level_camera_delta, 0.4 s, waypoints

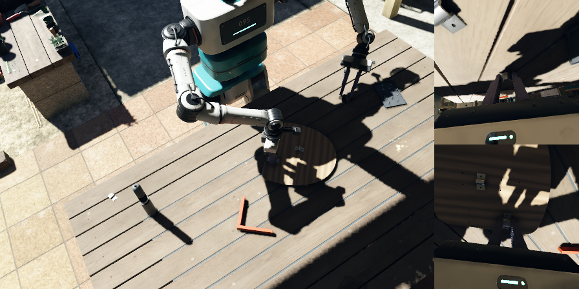R 83 1260 799, 0 100 0, -29 0 -96, 20. L 441 1267 1125, -35 65 -68, 89 0 -46, 31. Base. Camera 1287, -10 81 57, 99 12 0

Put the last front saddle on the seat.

R500500500500500500481 L498504496 B500500500
